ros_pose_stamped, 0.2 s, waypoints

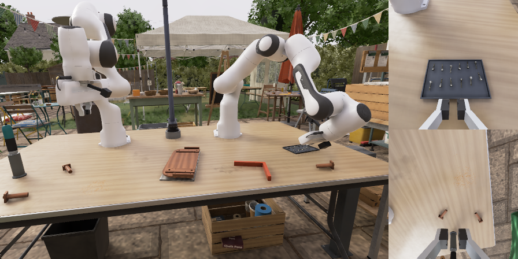R 519 -329 271, 0 0 -100, 96 -28 0, 15. L 451 649 57, -75 -11 -65, -15 99 0, 11. Camera 1301 -38 380, -96 13 -25, 14 99 -3
right_pose: {position: {x: 0.5195, y: -0.3294, z: 0.2712}, orientation: {x: 0.800, y: 0.600, z: 0.001, w: 0.001}}
right_gripper: {position: 0.0148}
left_pose: {position: {x: 0.4513, y: 0.6491, z: 0.0572}, orientation: {x: 0.069, y: -0.905, z: 0.031, w: 0.418}}
left_gripper: {position: 0.0110}

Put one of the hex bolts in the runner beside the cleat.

right_pose: {position: {x: 0.5194, y: -0.3295, z: 0.2712}, orientation: {x: 0.800, y: 0.600, z: 0.001, w: 0.001}}
left_pose: {position: {x: 0.4472, y: 0.6483, z: 0.0532}, orientation: {x: 0.077, y: -0.905, z: 0.034, w: 0.417}}
